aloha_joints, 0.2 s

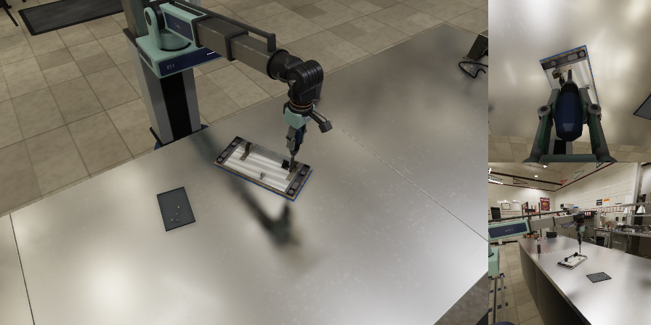R joints -3 98 174 174 0 -98 -8, 851 40 955, 1 0 -100, 19 -98 0, 30. Torso joints 580. Base. Camera 1359 -471 1647, -56 36 -74, 55 84 -1
[-0.049, 1.711, 0.174, 0.174, 0.004, -1.705, -0.138, 0.31, 0.580, 0.000, 0.000, 0.000]

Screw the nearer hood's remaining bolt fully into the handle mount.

[-0.055, 1.719, 0.163, 0.163, 0.003, -1.714, -0.132, 0.01, 0.580, 0.000, 0.000, 0.000]
